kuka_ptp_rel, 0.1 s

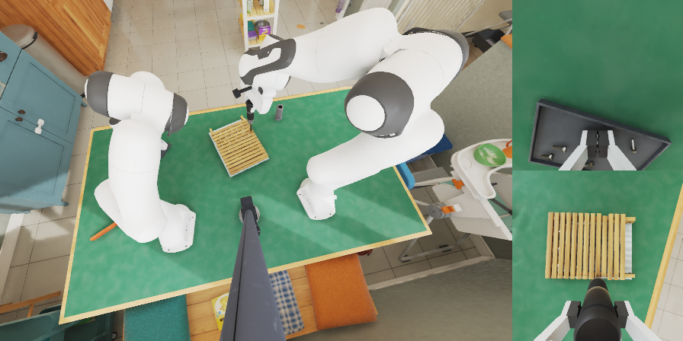R joints -2 -7 28 140 37 49 -106, 462 -101 254, -12 39 -91, 96 29 0, 36. L joints 50 43 -52 141 76 33 98, 472 470 17, 0 0 -100, 26 97 0, 2. Camera -105 -11 887, 35 -7 -93, -21 -98 0

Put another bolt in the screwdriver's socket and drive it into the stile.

R: GRIP(0.0)
L: GRIP(4.4)
